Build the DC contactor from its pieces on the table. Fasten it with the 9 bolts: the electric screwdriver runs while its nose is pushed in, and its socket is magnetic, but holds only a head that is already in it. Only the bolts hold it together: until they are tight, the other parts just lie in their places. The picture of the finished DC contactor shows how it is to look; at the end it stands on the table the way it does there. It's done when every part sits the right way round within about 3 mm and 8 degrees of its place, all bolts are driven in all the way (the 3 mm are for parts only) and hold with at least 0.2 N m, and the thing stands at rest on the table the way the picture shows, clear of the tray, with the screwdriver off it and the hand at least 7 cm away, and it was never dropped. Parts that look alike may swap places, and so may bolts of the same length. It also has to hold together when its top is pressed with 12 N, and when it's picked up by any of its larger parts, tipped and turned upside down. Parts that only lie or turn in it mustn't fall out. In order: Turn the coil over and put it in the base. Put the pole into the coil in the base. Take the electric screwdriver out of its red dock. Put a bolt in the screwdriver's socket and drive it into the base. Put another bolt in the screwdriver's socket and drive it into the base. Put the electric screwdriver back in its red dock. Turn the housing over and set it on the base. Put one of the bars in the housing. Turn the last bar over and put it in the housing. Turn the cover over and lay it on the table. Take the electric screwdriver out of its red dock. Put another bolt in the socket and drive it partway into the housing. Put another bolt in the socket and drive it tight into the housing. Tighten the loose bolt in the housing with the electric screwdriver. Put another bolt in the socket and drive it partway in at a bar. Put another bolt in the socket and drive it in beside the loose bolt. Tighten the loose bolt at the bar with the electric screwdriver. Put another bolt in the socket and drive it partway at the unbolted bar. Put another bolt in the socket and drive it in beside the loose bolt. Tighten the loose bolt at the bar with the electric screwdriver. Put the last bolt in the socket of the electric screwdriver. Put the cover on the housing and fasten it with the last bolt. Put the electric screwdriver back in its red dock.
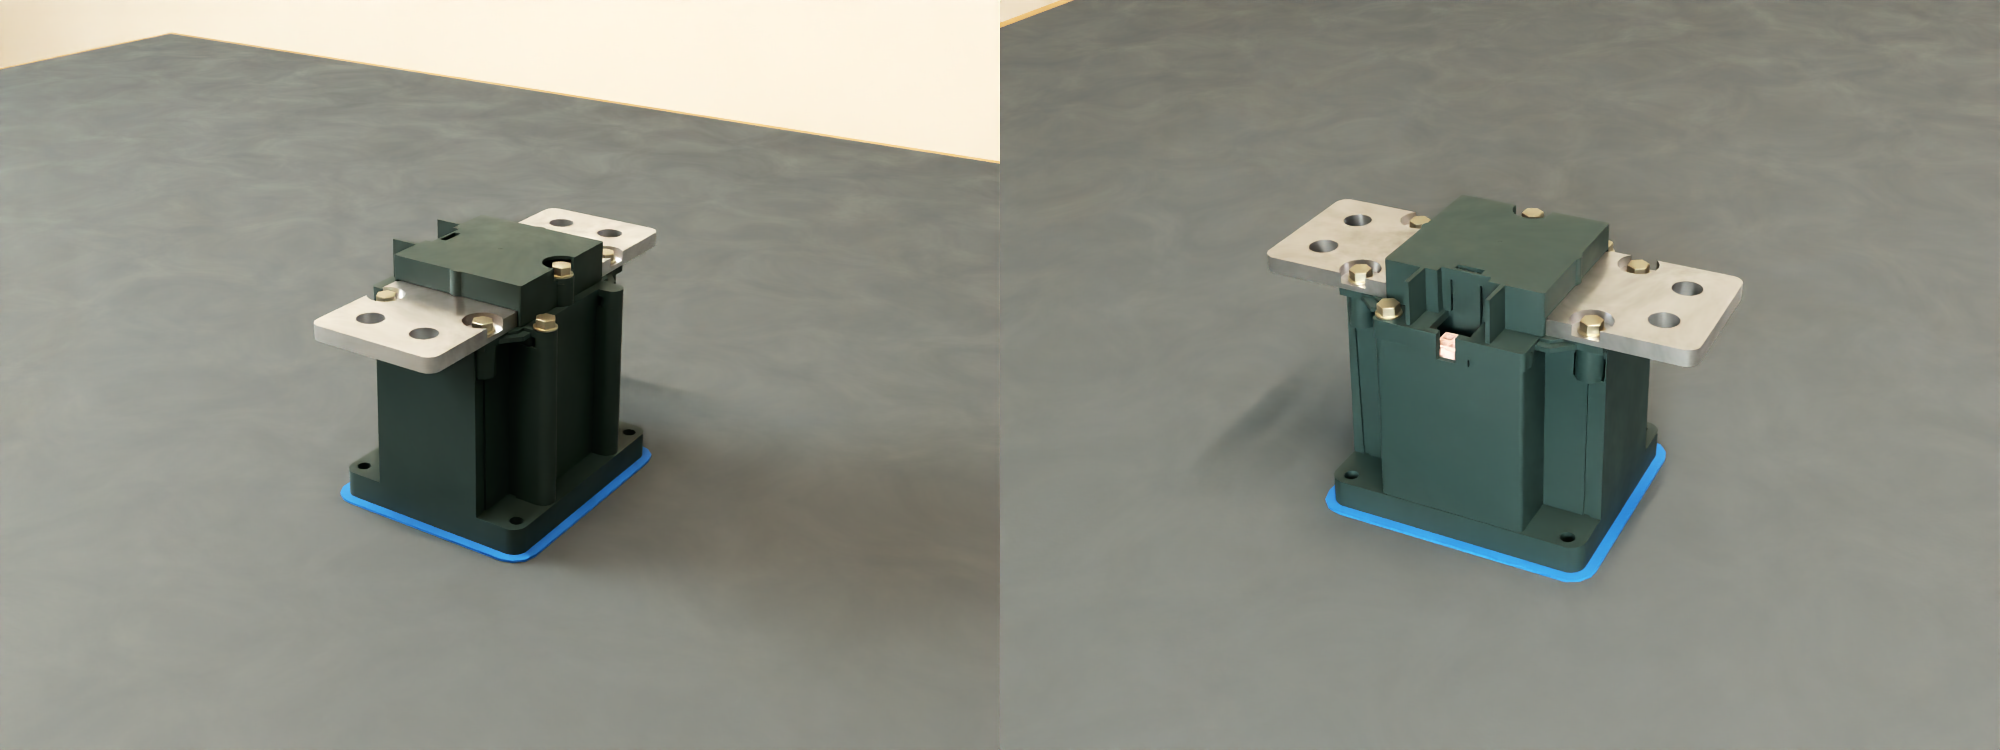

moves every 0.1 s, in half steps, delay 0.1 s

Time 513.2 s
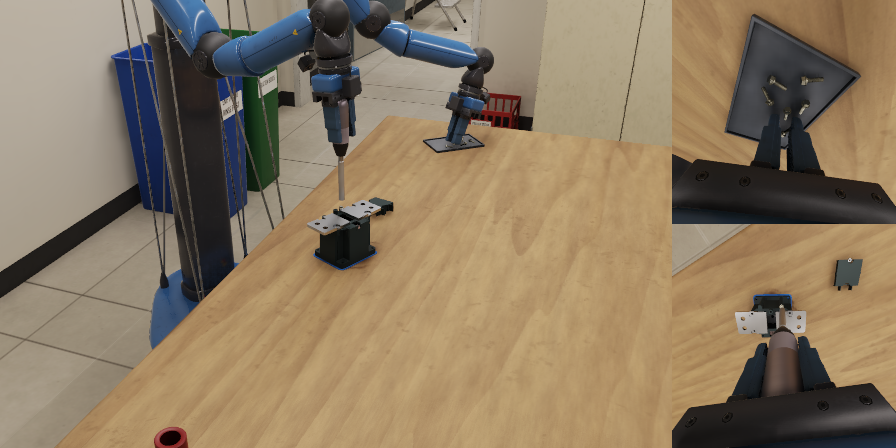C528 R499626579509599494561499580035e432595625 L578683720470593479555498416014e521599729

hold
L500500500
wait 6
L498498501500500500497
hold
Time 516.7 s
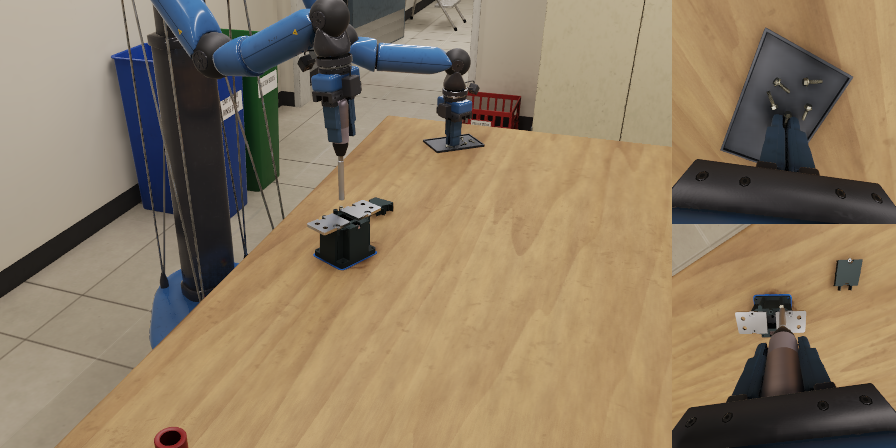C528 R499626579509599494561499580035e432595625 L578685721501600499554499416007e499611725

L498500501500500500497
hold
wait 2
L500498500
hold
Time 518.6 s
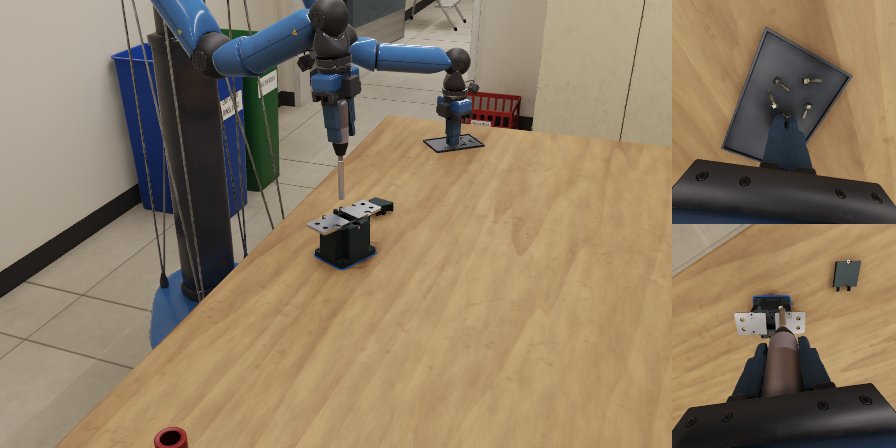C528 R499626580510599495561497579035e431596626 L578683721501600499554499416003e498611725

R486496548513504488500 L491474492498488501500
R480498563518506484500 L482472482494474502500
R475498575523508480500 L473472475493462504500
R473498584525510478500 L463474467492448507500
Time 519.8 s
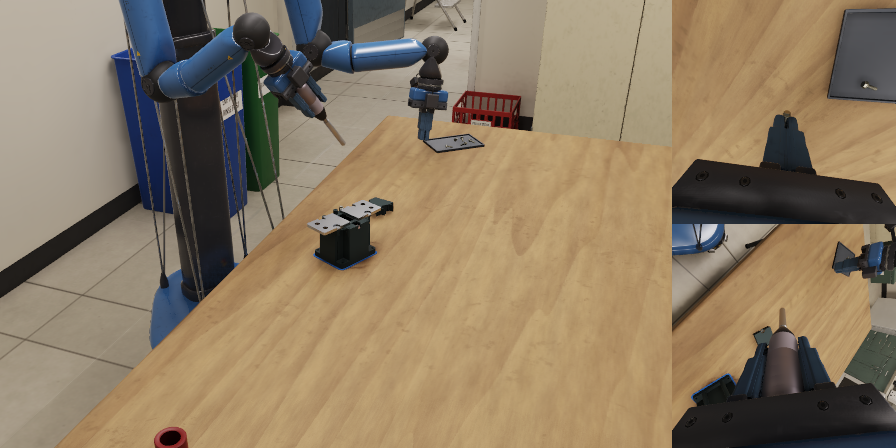C528 R484625630556576534558435550035e392616652 L552672697488597477595517525003e480616725

R486498536512504490500 L447488451499432532500
R493500519506502494500 L449486451501434531500
R498500507503500497500 L449488451504434534500
L448488453507434536500
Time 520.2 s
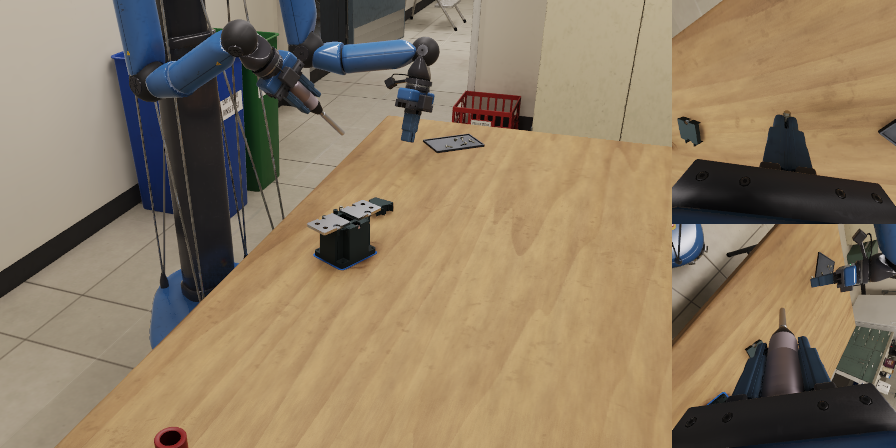C528 R482625636560571537555430545035e387617656 L540669686479593470564536568003e476617725

L446486454507436538500
L446484454510438539500
L445484452512438540500
R501498502 L444486452515440541500
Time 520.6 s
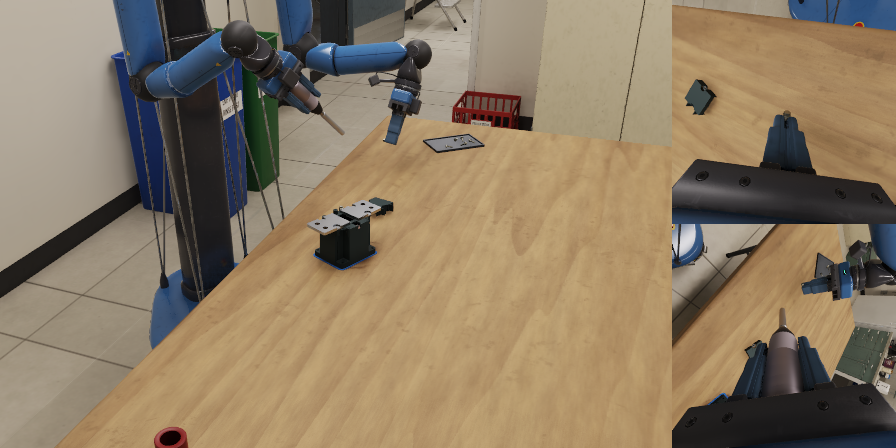C528 R482626635560571537555430545035e387617656 L529666676470589465520542589003e473617725

L444488452517442543500
R504504505 L445488452519442542500
R509510508 L446490454522444544500
R512514511 L452490460521452540500
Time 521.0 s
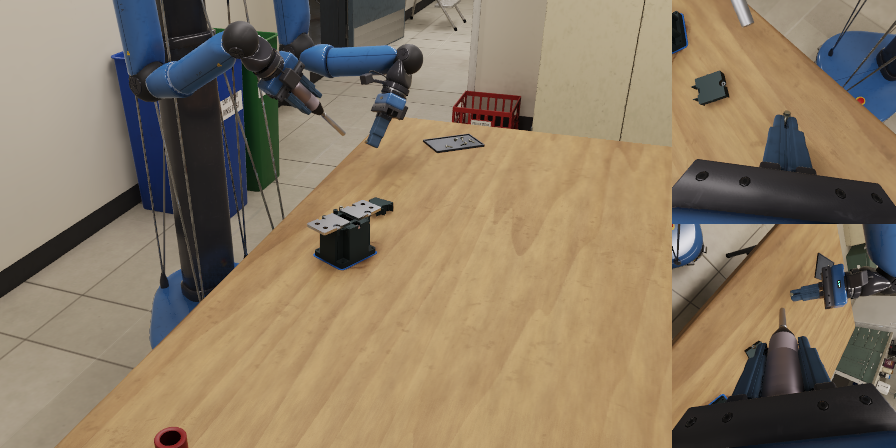C528 R484627637560571537555430545035e387617656 L515663664457581461461523589003e470617725

R512516513 L460488466519460534500
R512514511 L471490475515470527500
R509510508 L480494483510480518500
R505504503 L489496491505490509500
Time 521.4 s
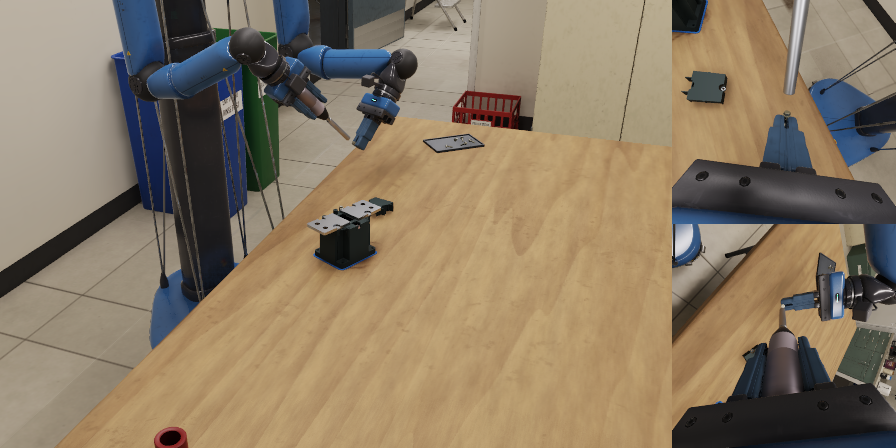C528 R486630639560571537555430545035e386617656 L508661658451577459438502579003e470617725

R501502502 L495498497501496504500
hold
hold
L500498500
hold
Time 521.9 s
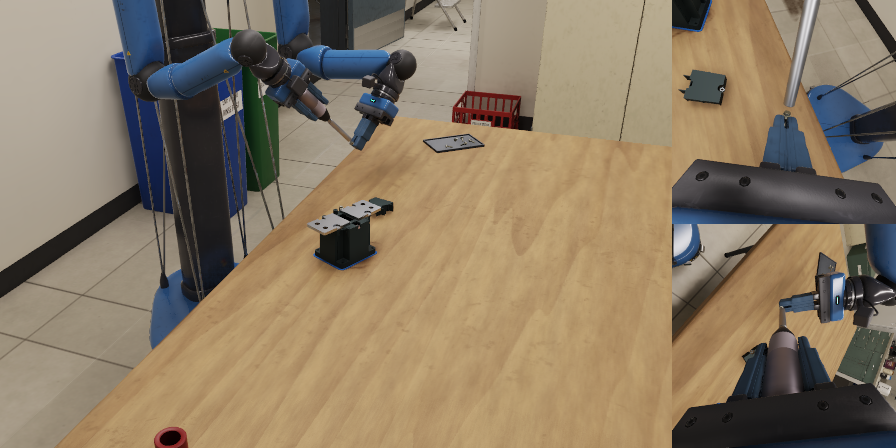C528 R487631639560571537555430545035e386617656 L508661658450576458437501577003e469617725

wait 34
R499502502
R501506504
R504506505
R504506505
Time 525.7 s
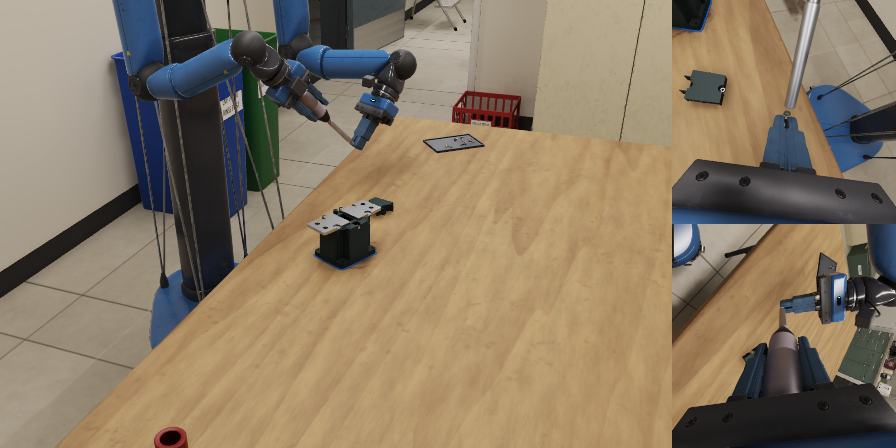C528 R487632640560571537555430545035e386617657 L508661658450576458437501578003e469617725

R504506505
R506506505
R506508506
R507508508
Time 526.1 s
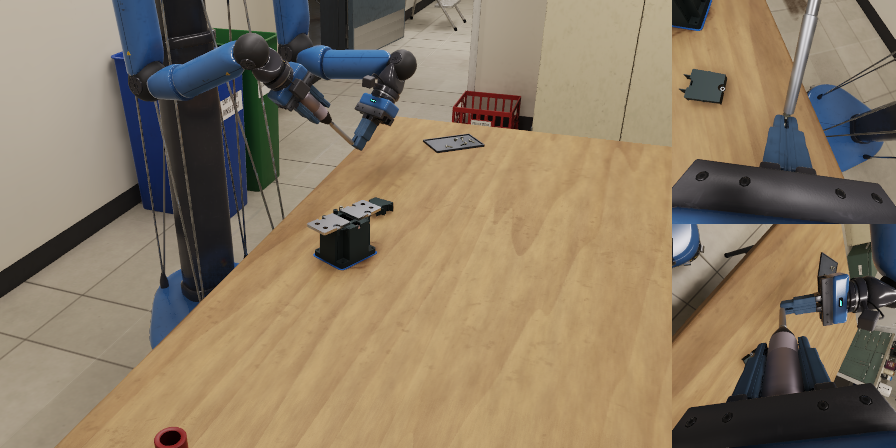C528 R488633640560571537555430545035e386617657 L508661658450576459437501577003e469617725

R507508508
R506508506 L498494499499502502508
R506504505
L497496497498500501500
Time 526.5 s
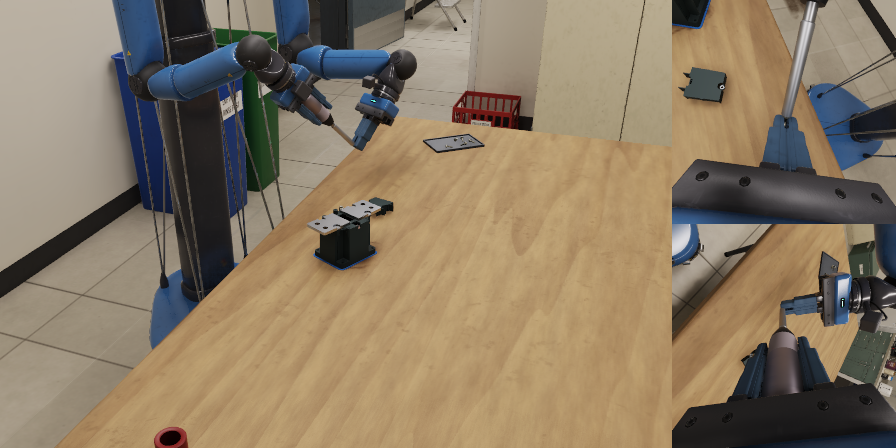C528 R489635641560571537555430545035e386617657 L508662658450576459437500578003e470617725

R503500503 L497496497498500501508
hold
R499500504
L497496497
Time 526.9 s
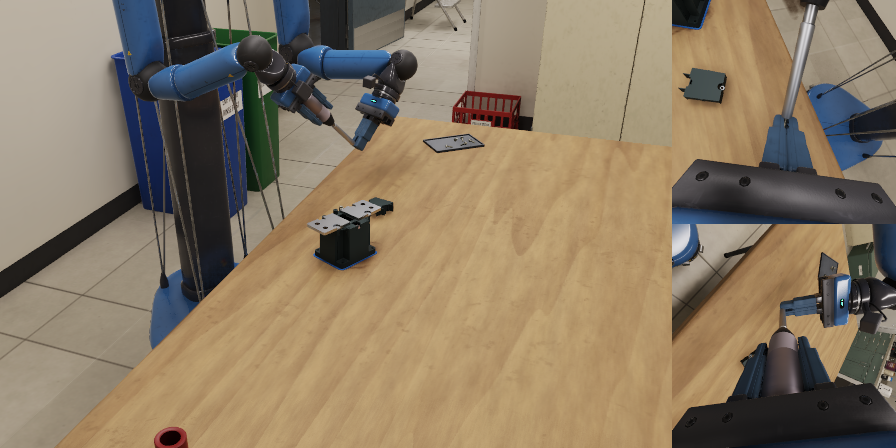C528 R489635641560571537555430545035e386617657 L508662658450576459437500578004e470617725

R501502502
R502504501
R502502501 L498494499
hold
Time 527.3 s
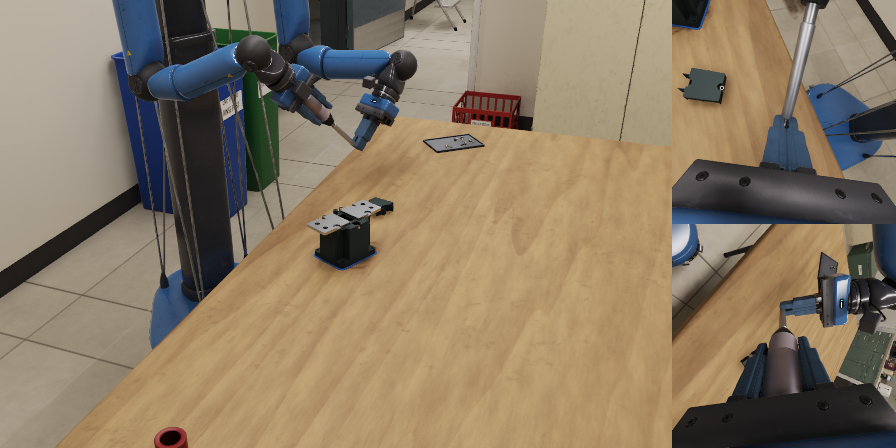C528 R489635641560571537555430545035e386617657 L508662658450576459437500578003e470617725

R500498500
R498496499
R498498499
hold
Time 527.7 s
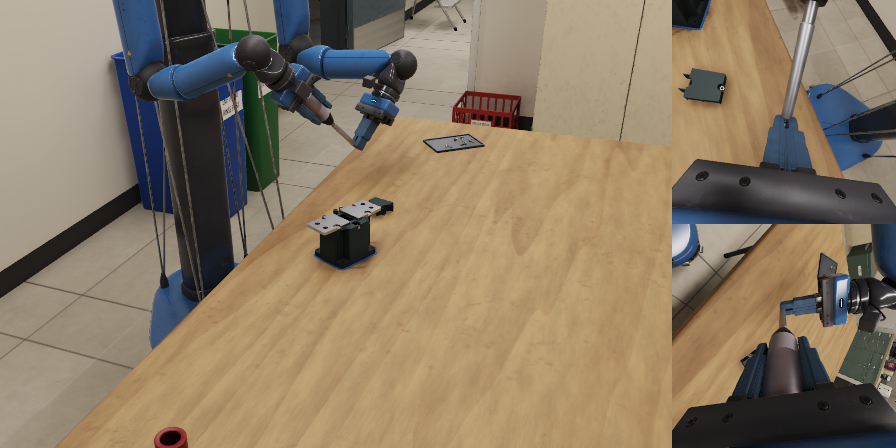C528 R489634641560571537555430545035e386617657 L508661658450576459437500578003e470617725

hold
hold
hold
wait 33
L498500499500500500519
